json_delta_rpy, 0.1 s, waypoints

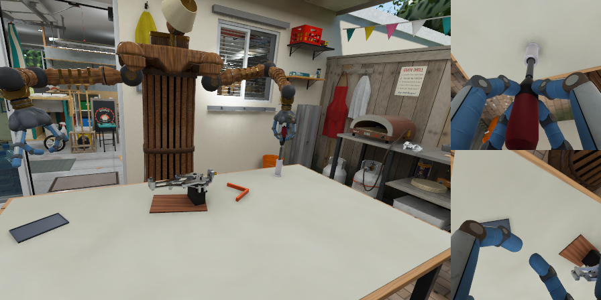R 523 -554 239, 0 27 -96, 26 93 26, 22, tips 0 -20 163, 146 0 158, 0 21 163, -146 0 157. L 415 626 257, -12 13 -98, 52 -84 -17, 31, tips 0 26 176, 24 -2 176, -2 -24 176, -26 2 177. Base. Camera 1549 -221 540, -89 36 -27, 36 93 7

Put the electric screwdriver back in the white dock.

{"right": {"position": {"x": -0.3, "y": -0.5, "z": -0.8}, "rotation": {"roll": 0.1, "pitch": 0.0, "yaw": 0.0}, "thumb": {"thumb_x": 0.0, "thumb_y": 0.4, "thumb_z": 0.0}, "index": {"index_x": -0.5, "index_y": 0.0, "index_z": 0.7}, "middle": {"middle_x": 0.0, "middle_y": -0.6, "middle_z": 0.1}, "ring": {"ring_x": -0.7, "ring_y": 0.0, "ring_z": -0.4}}, "left": {"position": {"x": -0.6, "y": 0.3, "z": -49.1}, "rotation": {"roll": 0.3, "pitch": 0.0, "yaw": 0.0}, "grip": 0.08, "thumb": {"thumb_x": 0.0, "thumb_y": -21.0, "thumb_z": -12.1}, "index": {"index_x": -28.8, "index_y": 1.0, "index_z": -18.9}, "middle": {"middle_x": 1.2, "middle_y": 29.5, "middle_z": -17.9}, "ring": {"ring_x": 30.0, "ring_y": -2.1, "ring_z": -18.1}}, "base": {"forward": -0.1, "left": 0.0, "turn_left": 0.0}}
